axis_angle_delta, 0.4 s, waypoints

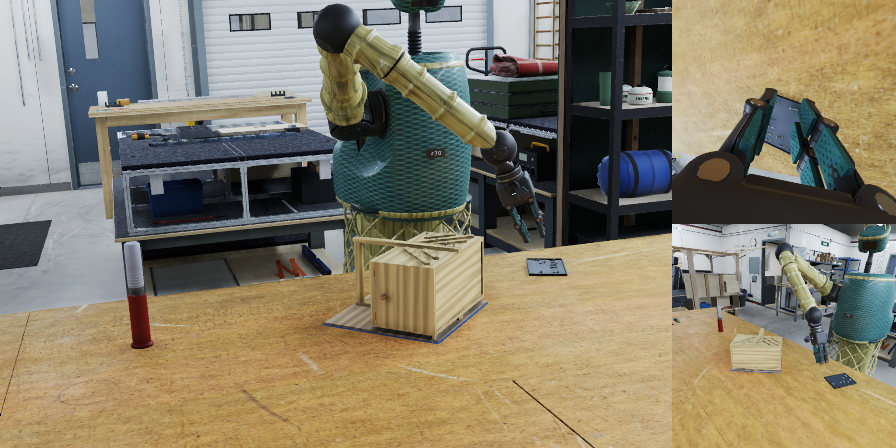R 636 79 131, 2 39 -92, -49 -80 -35, 27. Base. Camera 2424 -895 626, -94 25 -22, 26 96 -5

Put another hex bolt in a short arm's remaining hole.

position: -1.4 3.4 -2.1; rotation: -0.25 -0.33 0.91 25.6
base: 0.0 0.0 0.0
